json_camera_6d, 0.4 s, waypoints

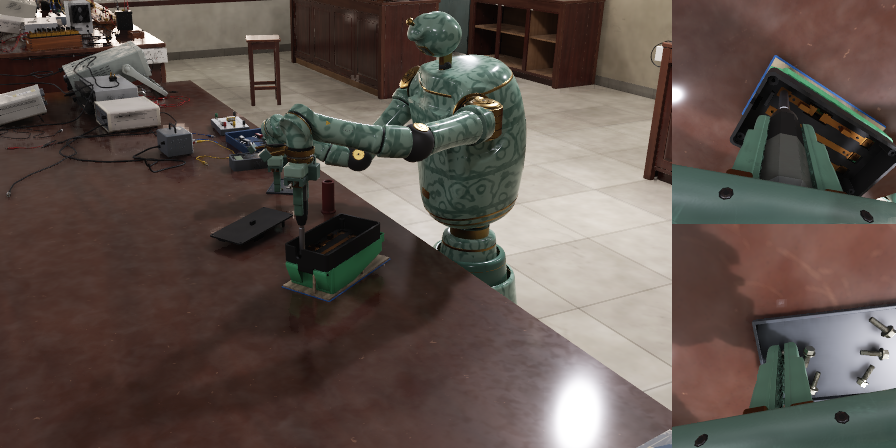R -198 -123 2518, 1 93 38, 3 -38 93, 4. L -84 -39 1798, 0 93 37, 26 -36 90, 29. Base. Camera 843, -1 -93 -37
{"right": {"position": [-0.198, -0.123, 2.518], "rotation": [-0.999, -0.006, 0.033, 0.033, -0.376, 0.926], "gripper": 0.004}, "left": {"position": [-0.084, -0.039, 1.798], "rotation": [-0.965, -0.093, 0.244, 0.261, -0.361, 0.895], "gripper": 0.029}, "base": [0.000, 0.000, 0.000]}

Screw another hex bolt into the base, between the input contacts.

{"right": {"position": [-0.199, -0.123, 2.518], "rotation": [-0.999, -0.002, 0.035, 0.033, -0.370, 0.929], "gripper": 0.000}, "left": {"position": [-0.083, -0.033, 1.799], "rotation": [-0.965, -0.093, 0.244, 0.261, -0.356, 0.897], "gripper": 0.019}, "base": [0.000, -0.001, 0.000]}
